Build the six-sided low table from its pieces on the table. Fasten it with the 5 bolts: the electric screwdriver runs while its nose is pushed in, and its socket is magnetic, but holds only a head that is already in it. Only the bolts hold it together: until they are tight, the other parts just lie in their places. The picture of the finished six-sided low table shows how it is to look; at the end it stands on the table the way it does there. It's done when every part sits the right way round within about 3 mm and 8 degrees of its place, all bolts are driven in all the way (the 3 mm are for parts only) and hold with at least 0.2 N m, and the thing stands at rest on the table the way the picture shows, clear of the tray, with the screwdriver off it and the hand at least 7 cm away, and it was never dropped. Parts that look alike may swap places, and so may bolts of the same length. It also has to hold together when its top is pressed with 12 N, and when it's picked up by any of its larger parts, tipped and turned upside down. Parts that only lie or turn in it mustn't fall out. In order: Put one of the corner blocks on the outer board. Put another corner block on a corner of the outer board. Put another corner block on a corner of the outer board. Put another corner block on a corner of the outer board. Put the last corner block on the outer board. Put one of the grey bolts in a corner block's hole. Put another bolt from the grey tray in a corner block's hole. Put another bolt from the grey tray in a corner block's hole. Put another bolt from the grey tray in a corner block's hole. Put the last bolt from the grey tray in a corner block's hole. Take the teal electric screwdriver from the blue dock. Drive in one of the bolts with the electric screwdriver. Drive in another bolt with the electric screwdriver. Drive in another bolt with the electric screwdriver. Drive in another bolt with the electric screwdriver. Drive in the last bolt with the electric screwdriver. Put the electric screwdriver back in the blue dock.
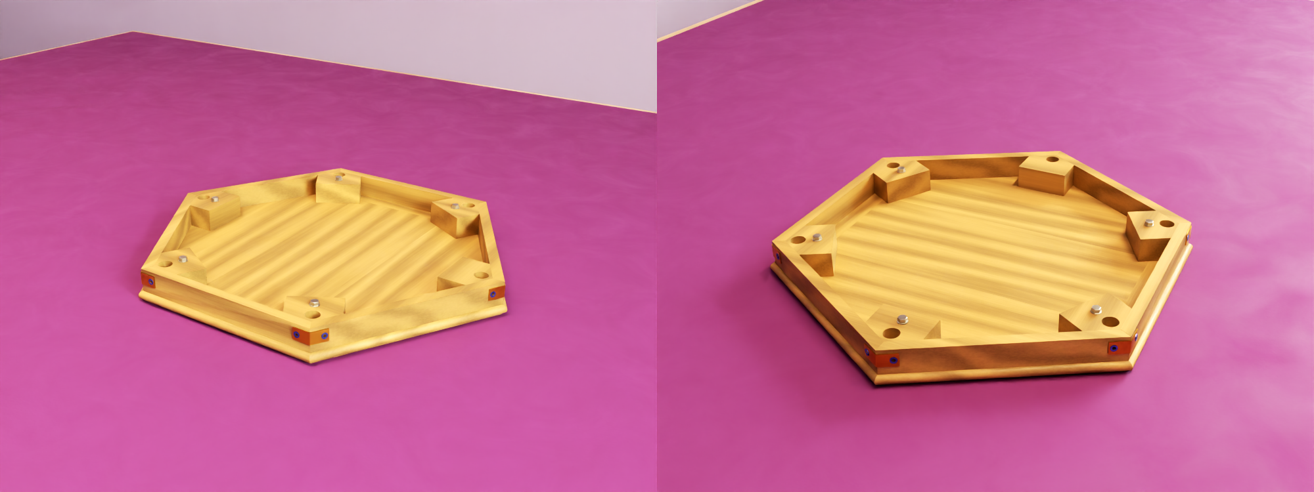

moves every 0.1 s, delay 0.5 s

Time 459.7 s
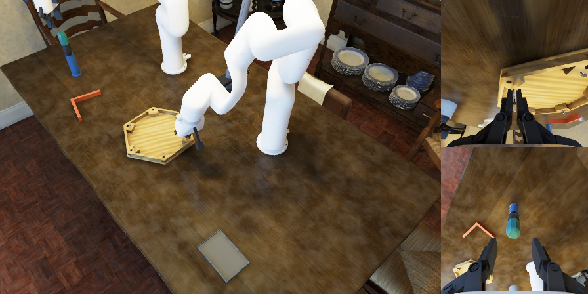C550 R326703591499600500520500598056e432631603 L469754478482592534412500453006e556630477

L500504500
hold
L500502500
hold
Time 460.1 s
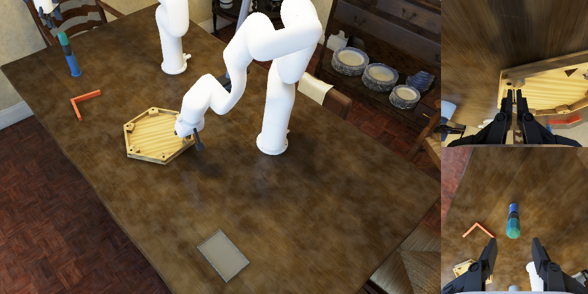C550 R326703591499600500520500598056e432631603 L469756479482593534412500453006e554630477

L500501500
L500501500
hold
L500501500
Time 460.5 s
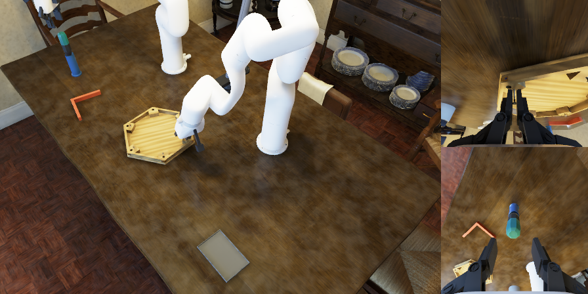C550 R326703591499600500520500598056e432631603 L469757479482592534412500453006e552630477

L500502500
hold
L500501500
L500501500
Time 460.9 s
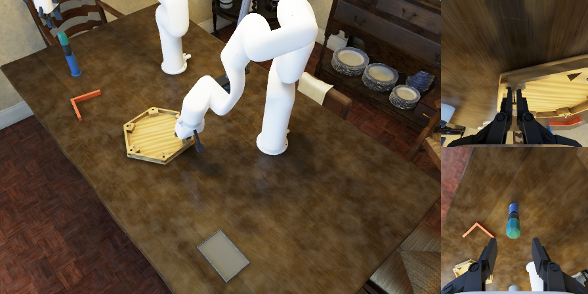C550 R326703591499600500520500598056e432631603 L469758479482592534412500453006e552630477

L500502500
L500502500
hold
L500501500
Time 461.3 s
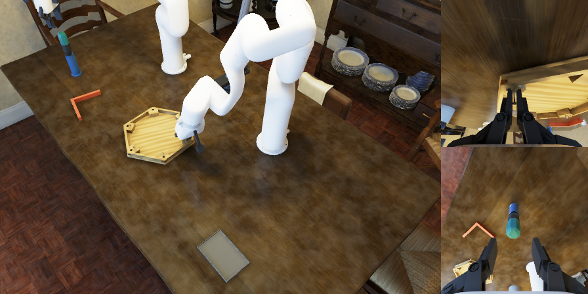C550 R326703591499600500520500598056e432631603 L469759479482592534412500453006e551630477

L500502500
hold
hold
hold
